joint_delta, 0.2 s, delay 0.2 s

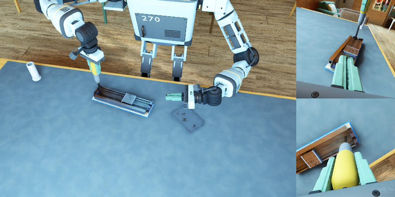R joints 124 58 -102 120 -87 84 88, 426 -260 192, -1 0 -100, -43 -90 0, 34. L joints 46 40 -38 97 -56 53 -83, 463 98 112, 8 -99 -15, -100 -8 0, 2. Torso joints 428. Base. Camera 1236 161 1013, -63 -13 -76, -19 98 -1

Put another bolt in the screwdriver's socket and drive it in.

R528502511502528521500466 L501502501503500499502498 T499 B500500500
